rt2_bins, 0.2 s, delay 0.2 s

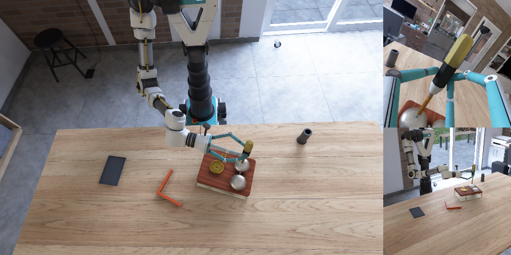R 605 198 988, 25 97 -7, 97 -25 1, 18, tips 0 -24 198, 3 11 194, -4 10 195. Base. Camera 951 65 1808, -49 -9 -86, -2 100 -9

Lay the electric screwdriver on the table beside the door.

0 128 128 128 128 128 128 229 128 128 128 128 128 128 128 128 128 128 128 128
